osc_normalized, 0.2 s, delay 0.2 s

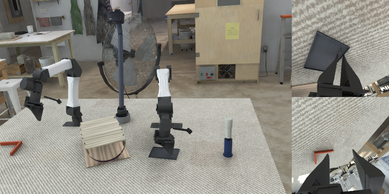R 351 -375 186, 51 -13 -85, 74 58 35, 69. L 408 367 31, 20 -12 -97, 95 26 16, 14. Camera 1657 535 852, -91 -20 -37, -18 98 -8

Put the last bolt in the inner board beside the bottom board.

[0.000, 0.000, 0.000, 0.000, 0.000, 0.000, -0.84, 0.008, -0.003, -0.007, -0.003, 0.002, 0.103, 0.62]
